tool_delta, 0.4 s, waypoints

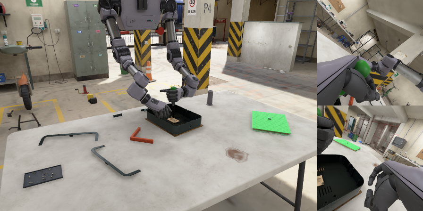R 27 530 1165, 28 95 12, 90 -22 -38, 1, tips 16 35 108, 22 58 109, 5 44 74, -11 40 66, -27 38 59. L 24 432 1324, -99 -5 -12, -13 7 99, 4, tips 16 -19 127, 19 -33 115, 5 -43 77, -11 -39 75, -26 -36 72. Base. Camera 641, 0 37 93, 100 1 0

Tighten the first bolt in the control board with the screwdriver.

R500500500500500500499t500500500i500500500m500500500r500500500l500500500 L500500500500499500496t501496500i500503498m500500497r500499491l499499487 B537486502
